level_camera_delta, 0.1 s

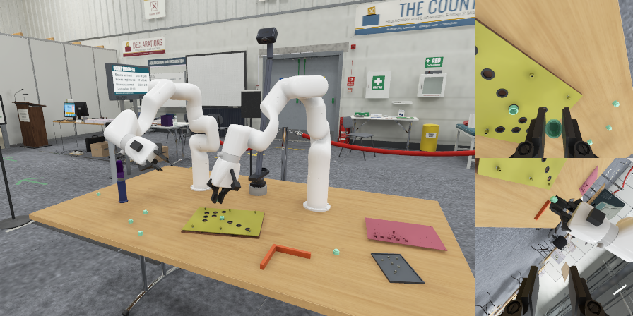R -304 268 1075, 83 40 -39, 56 -71 44, 34. L -78 392 1029, -30 95 -4, -82 -28 -50, 18. Camera 547, 0 23 97, 100 1 0

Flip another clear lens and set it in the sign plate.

R475494510500499500500 L514529528483486470491
